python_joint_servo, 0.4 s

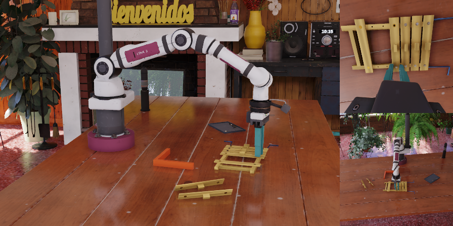R joints 9 65 56 -19 69 168, 533 -83 28, 0 0 -100, 27 96 0, 16. Camera 556 -1611 514, -20 95 -23, 98 20 -1
arm.servo_j([0.154, 1.133, 0.981, -0.333, 1.205, 2.924])
arm.gripper.move(0.016)

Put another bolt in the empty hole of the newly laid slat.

arm.servo_j([0.143, 1.100, 1.003, -0.338, 1.219, 2.916])
